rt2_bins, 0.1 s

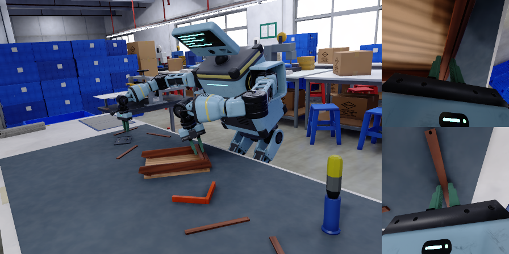R 455 -644 13, -1 0 -100, 23 -97 0, 15. L 466 181 68, -22 13 -97, -84 49 26, 22. Base. Camera 1189 1143 513, -56 -78 -27, -80 60 -8

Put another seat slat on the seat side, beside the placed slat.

0 128 128 128 128 128 128 235 128 128 128 128 128 128 185 128 128 128
